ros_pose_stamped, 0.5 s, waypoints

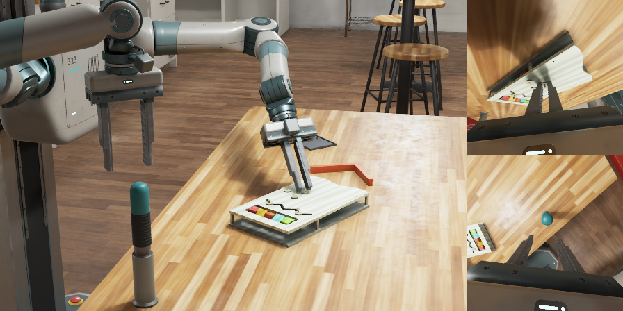R 502 -492 263, 0 0 -100, -72 -70 0, 62. L 698 16 55, 43 -53 -73, 81 59 5, 13. Base. Camera 1136 -1682 720, -32 89 -32, 94 34 -1
right_pose: {position: {x: 0.5016, y: -0.4925, z: 0.2629}, orientation: {x: 0.921, y: -0.389, z: 0.000, w: 0.000}}
right_gripper: {position: 0.0618}
left_pose: {position: {x: 0.6975, y: 0.0162, z: 0.0555}, orientation: {x: 0.430, y: 0.826, z: -0.145, w: 0.334}}
left_gripper: {position: 0.0128}
base: {forward: 0.0000, left: 0.0000, turn_left: 0.000}

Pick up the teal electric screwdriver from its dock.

right_pose: {position: {x: 0.5307, y: -0.5213, z: 0.1992}, orientation: {x: 0.922, y: -0.387, z: 0.001, w: 0.000}}
left_pose: {position: {x: 0.6891, y: 0.0713, z: 0.1086}, orientation: {x: 0.317, y: 0.874, z: -0.111, w: 0.350}}
base: {forward: 0.0002, left: -0.0001, turn_left: 0.000}
